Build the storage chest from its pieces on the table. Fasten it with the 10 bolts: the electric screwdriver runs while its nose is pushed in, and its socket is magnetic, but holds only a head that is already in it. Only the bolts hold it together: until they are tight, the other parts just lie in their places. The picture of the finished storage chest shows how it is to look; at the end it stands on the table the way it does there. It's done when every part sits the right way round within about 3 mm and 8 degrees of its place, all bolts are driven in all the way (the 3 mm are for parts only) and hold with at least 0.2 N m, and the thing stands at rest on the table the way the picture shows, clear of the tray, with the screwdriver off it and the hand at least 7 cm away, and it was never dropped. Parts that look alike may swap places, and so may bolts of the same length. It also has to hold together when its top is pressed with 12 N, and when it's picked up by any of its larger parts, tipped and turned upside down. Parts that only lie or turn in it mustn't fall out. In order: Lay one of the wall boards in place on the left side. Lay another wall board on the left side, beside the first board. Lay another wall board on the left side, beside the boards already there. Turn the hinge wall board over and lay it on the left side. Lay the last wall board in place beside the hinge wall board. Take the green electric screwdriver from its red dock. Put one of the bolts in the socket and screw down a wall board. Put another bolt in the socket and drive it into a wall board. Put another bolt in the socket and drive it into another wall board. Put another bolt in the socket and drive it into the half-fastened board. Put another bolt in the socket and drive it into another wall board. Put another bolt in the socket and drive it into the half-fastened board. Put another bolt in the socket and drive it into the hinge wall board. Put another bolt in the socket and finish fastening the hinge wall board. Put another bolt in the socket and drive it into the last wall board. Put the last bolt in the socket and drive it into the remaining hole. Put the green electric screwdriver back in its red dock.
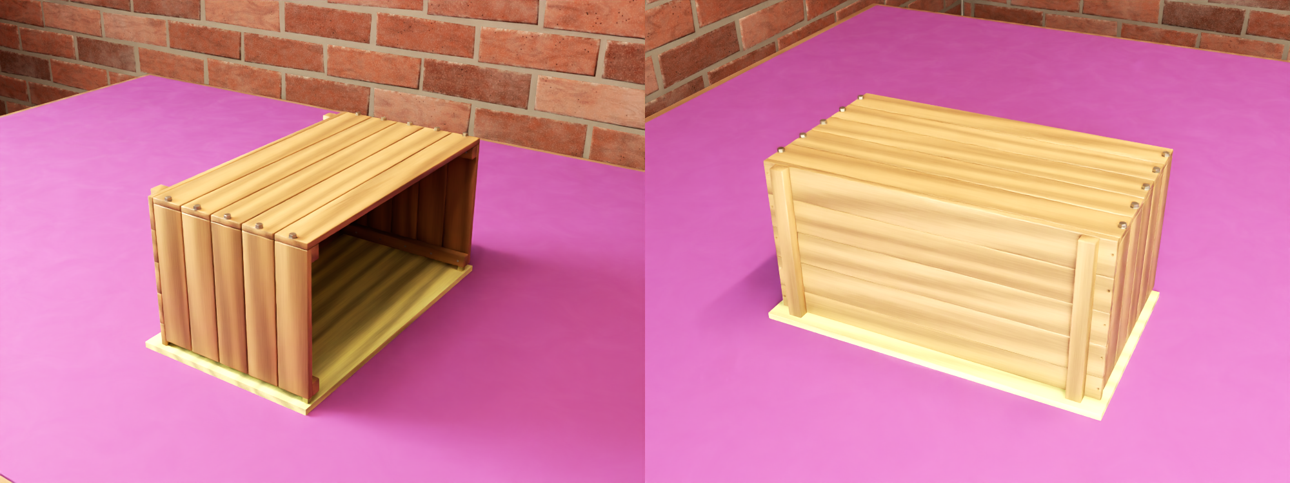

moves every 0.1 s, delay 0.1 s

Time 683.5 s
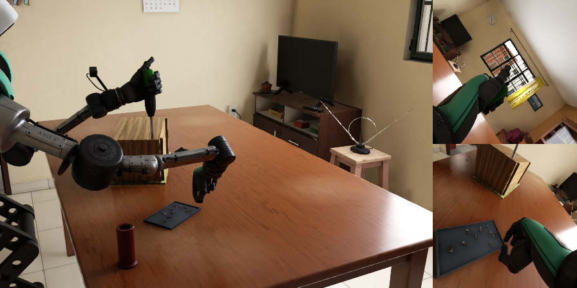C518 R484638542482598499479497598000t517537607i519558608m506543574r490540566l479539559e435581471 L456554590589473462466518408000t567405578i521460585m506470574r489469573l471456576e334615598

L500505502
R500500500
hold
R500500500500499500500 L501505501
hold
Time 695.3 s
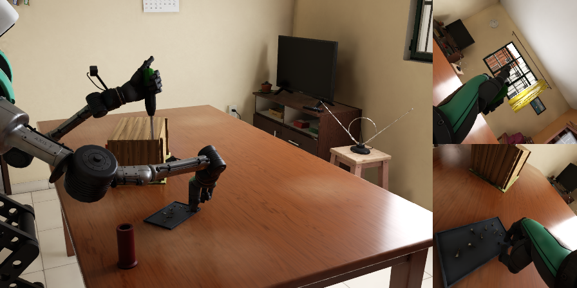C518 R480644541482598498489500599000t517537607i519558608m506543574r490540566l479539559e432585464 L457554591590473466470517406000t567405578i521461585m506470574r489469573l471456576e336616597

R499504500 L498495499
R500504500 L499494499
R500504500 L500495499
Rt500499500
hold
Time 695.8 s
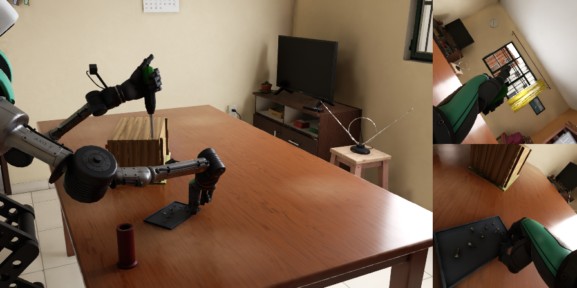C518 R480646541482598498490501599000t518537606i519558608m506543574r490540566l479539559e432586465 L456552591590472466470517406000t567405578i521461585m505470574r489469573l471456576e336615597

hold
hold
Rt499498502
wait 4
R500502501t498498502
R500502502t499502501i500495500
Rt499503501
Ri501495499
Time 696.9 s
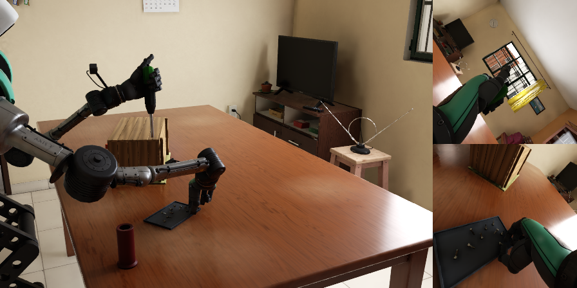C518 R480646542482598498490501599000t518537606i519557608m506543574r490540566l479539559e432586466 L456552591590473466470517406000t567405578i521461585m505470574r489469573l471456576e336615597

R500502500t500503500i501496499
Rt499503500
Rt499499500i500499500
Rt499501499i500497498m500500499r500500499
Rt500503498i501495497m500500497r500500497l500500497
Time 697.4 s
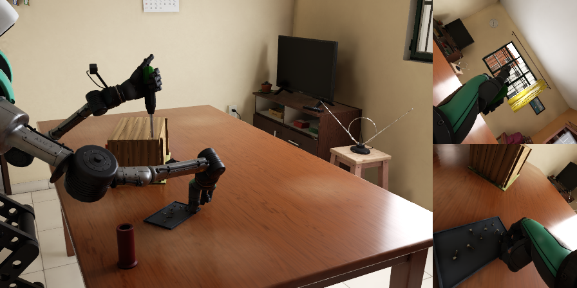C518 R480646542482598498490501599000t518540606i519553609m506543574r490540566l479539559e432586466 L456552591590473466470517406000t567405578i521461585m505470574r489469573l471456576e336615597

Rl501500497
Rt500504498m500500497r500500497
Rm500500497r500500497l501501498
Rm500500497r500500497l500500498
Rm500500497r500500497l500500498
